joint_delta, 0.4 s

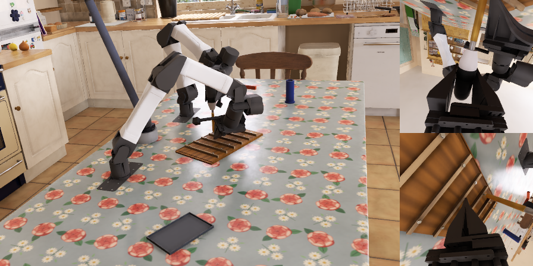R joints 36 37 84 61 53 -4, 299 0 792, -38 47 -79, -50 62 61, 0. L joints 21 -19 142 -3 20 -28, 272 57 922, -5 -98 -18, 100 -5 0, 36. Camera 767 -1321 1389, -34 86 -38, 94 34 -7

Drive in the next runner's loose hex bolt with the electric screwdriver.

L506500504483504511490
